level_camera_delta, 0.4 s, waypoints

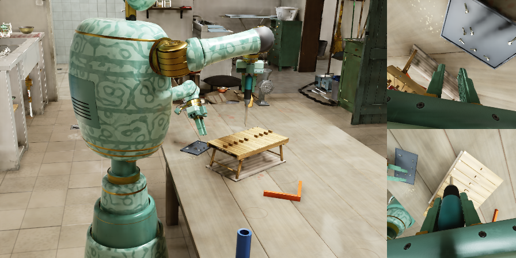R 244 440 1747, 0 100 0, 100 0 -5, 31. L 58 660 1795, 31 81 -49, 43 35 84, 24. Base. Camera 1507, 1 34 94, 100 -2 0

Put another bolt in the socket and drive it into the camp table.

R499499500500500500469 L492504500541570479505
